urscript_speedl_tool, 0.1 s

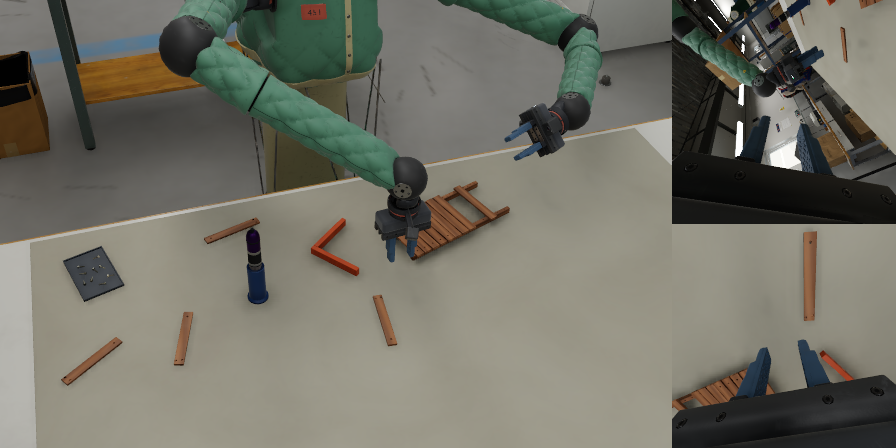R 150 1235 1248, 1 100 -2, -93 0 -35, 36. L 410 1088 1440, -75 0 -67, 47 71 -53, 36. Base. Camera 1357, 0 68 74, 100 -1 0

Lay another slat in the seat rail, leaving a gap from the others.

speedl(in_tool([0.173, 0.142, 0.015, -0.03, -0.09, 0.36]), a=5) # right
rq_move(171) # right
speedl(in_tool([0.000, 0.000, 0.000, 0.00, 0.00, 0.00]), a=5) # left
rq_move(172) # left
set_base([0.000, 0.000, 0.00])
